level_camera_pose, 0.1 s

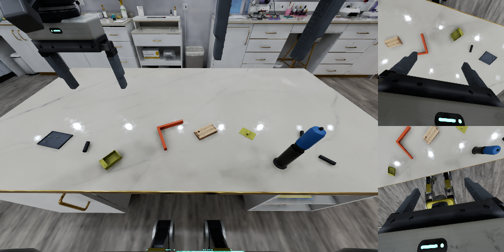R 104 62 208, 0 100 0, 100 0 -1, 110. L -221 156 281, 0 100 0, -100 0 -1, 110. Base. Head 0 48. Camera 1230, 0 74 67, 100 0 0
R526516302500600500600500499110 L445539320500600500400500499110 B500500500 E500500

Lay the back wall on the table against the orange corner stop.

R526520304500600500600500493110 L443543319500600500400500492110
